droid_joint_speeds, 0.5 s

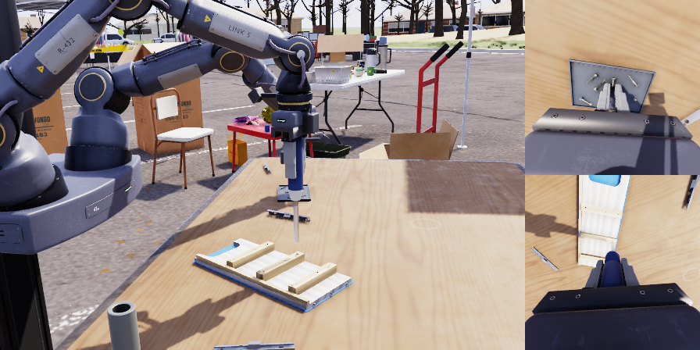R joints -28 60 -13 61 -8 68 41, 582 -7 969, -1 -1 -100, 27 96 -1, 31. L joints 5 71 -60 71 50 52 134, 505 476 781, 0 0 -100, 24 -97 0, 8. Torso joints 552. Base. Camera 738 -965 1231, -22 94 -27, 98 22 -4

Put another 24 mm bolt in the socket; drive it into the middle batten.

[0.00, 0.00, 0.00, 0.01, 0.00, 0.00, 0.00, 1.00, 0.02, 0.02, 0.01, -0.02, 0.01, -0.01, 0.00, 0.92, 0.000, 0.000, 0.000, 0.000]
